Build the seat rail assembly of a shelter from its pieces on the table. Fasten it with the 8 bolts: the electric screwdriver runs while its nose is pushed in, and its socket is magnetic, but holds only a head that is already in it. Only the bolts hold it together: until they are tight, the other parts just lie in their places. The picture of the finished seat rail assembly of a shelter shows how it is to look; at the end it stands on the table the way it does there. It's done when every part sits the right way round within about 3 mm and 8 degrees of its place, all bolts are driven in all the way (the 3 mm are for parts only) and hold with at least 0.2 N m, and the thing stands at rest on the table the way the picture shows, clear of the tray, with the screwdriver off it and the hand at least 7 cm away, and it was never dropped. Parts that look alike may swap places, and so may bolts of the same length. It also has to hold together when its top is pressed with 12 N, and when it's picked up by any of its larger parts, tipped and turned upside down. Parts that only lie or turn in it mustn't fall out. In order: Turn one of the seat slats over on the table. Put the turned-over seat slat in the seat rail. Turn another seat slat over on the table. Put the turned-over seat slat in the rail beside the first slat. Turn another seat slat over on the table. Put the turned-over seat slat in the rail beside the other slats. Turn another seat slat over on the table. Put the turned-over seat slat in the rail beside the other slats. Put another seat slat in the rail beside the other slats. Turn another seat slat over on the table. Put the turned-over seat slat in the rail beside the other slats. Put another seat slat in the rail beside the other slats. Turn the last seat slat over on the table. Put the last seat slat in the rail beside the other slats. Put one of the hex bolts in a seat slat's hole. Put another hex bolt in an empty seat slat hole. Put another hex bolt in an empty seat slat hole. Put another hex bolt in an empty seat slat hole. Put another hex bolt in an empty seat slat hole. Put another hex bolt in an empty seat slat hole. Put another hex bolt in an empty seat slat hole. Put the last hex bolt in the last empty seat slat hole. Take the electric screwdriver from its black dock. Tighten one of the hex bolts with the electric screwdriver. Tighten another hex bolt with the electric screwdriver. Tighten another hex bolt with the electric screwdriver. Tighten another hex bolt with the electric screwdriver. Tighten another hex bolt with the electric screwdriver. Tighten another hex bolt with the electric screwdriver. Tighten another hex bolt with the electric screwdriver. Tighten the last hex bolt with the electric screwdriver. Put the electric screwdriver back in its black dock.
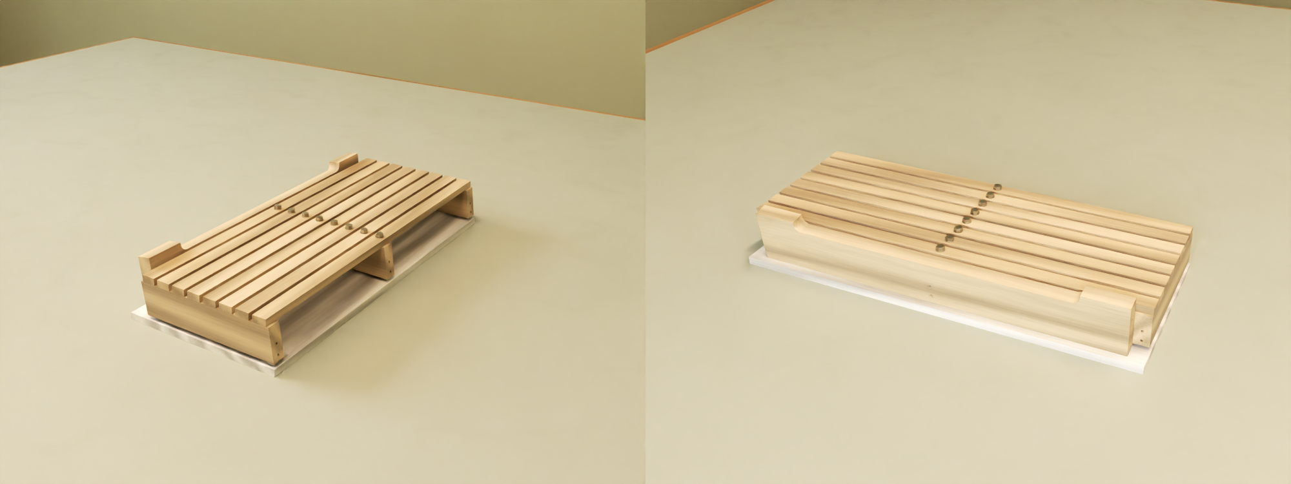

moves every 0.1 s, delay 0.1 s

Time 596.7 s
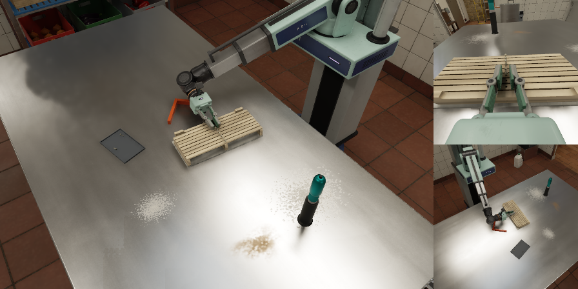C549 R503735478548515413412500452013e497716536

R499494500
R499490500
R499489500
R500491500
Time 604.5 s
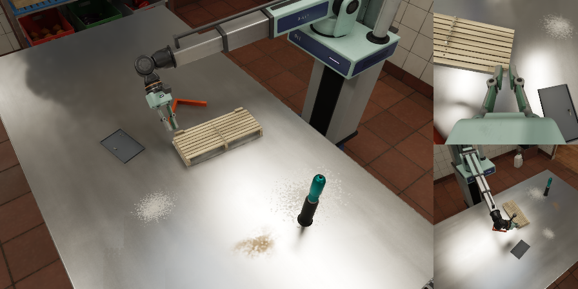C549 R459730469536575445426487434013e459683508

R431508485524492521500
R432507485525492520500
R432507486524492520500
R436507488523493519503
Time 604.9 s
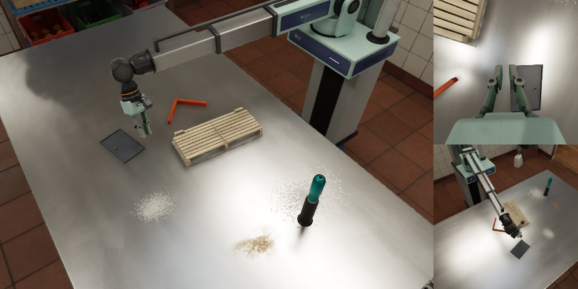C549 R438732465522592468435490425013e448677494

R444507490520493516500
R456505491516494513500
R469505493512496509496
R481504495508497506500
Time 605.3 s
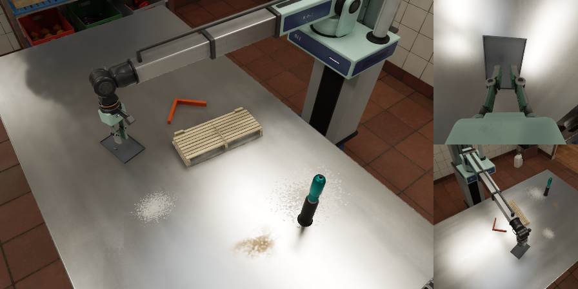C549 R417734461503600495443498418016e436676475

R490503497
R496502499502499502500
hold
hold
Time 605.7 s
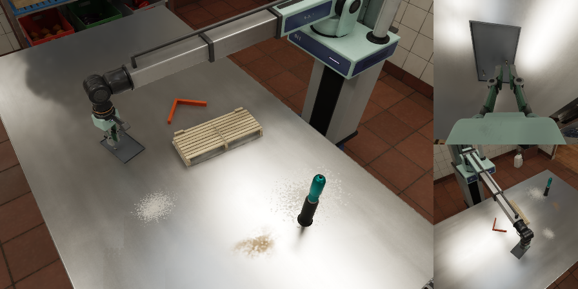C549 R413735460499600500445500416012e435676472

hold
hold
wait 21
R500502500500503500500
R499507500500510500500
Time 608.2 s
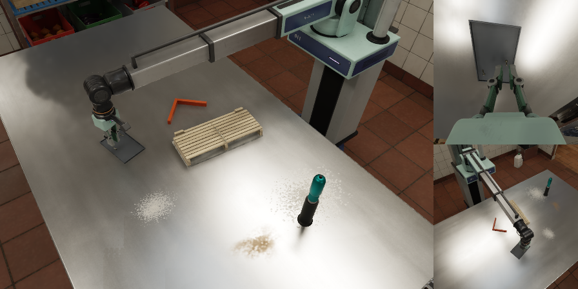C549 R413735460499600500445500417012e435676472

R499513500500514500500
R499518500500513500500
R500519500
R500517500
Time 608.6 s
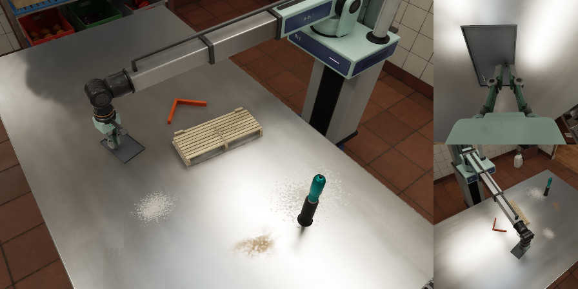C549 R413740460499600500433500425012e435681472

R500513501500501500500
R502507502
R504503504
R505501504
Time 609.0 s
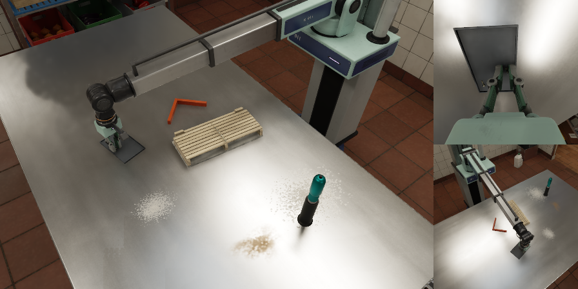C549 R413743460499600500433500426012e435684473

R504498504
R503492502500498500500
R502485501500493500500
R503483499500482500500
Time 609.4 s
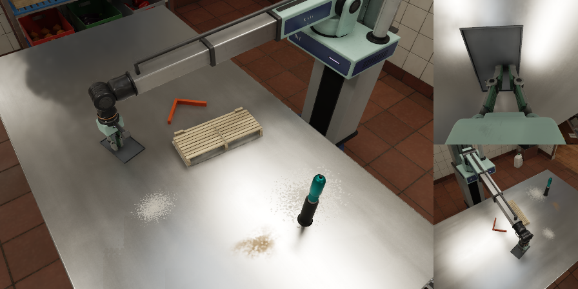C549 R415742461499600500434500425012e437683474

R504485498500474500500
R505487497500470500500
R505489497500471500500
R504492497500477500500
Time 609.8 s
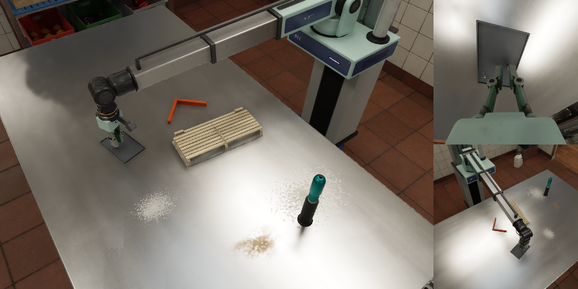C549 R416737460499600500458500409012e438679473

R503495498500484500500
hold
hold
hold
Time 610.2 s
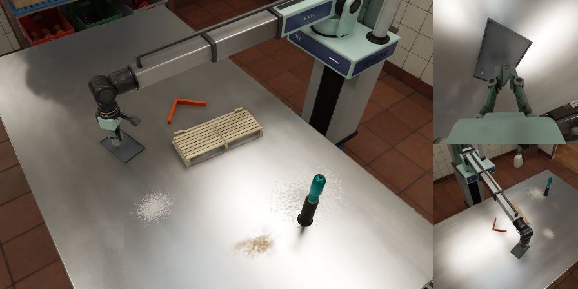C549 R417735460499600500475500403012e439677473

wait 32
R500504500500501500500
R499509500500503500500
R499513499500505500500
R499515499500506499500
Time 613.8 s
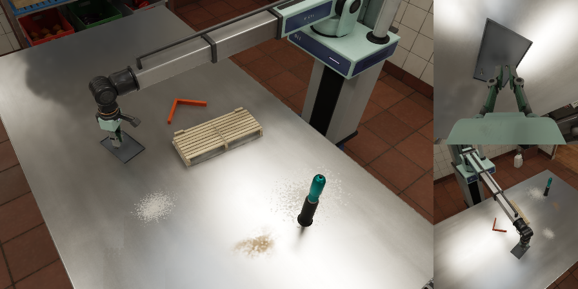C549 R417737460499600500473500404012e439678473

R500515499500505499500
R500514499500504500500
R499512499500503500500
R499510499
